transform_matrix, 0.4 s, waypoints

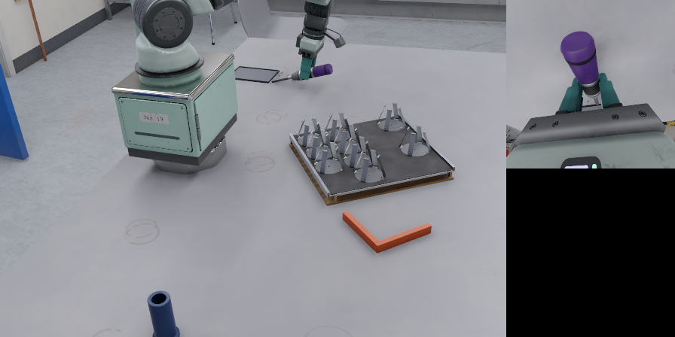R 179 475 48, -20 1 -98, -5 -100 0, 33. Camera 714 -1230 812, -34 78 -52, 93 36 -7
matrix: 0.978 -0.046 -0.203 0.179 -0.044 -0.999 0.012 0.475 -0.203 -0.003 -0.979 0.048; gripper: 0.033

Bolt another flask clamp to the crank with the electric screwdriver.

matrix: 0.993 -0.046 0.105 0.194 -0.046 -0.999 -0.006 0.473 0.105 0.001 -0.994 0.107; gripper: 0.000
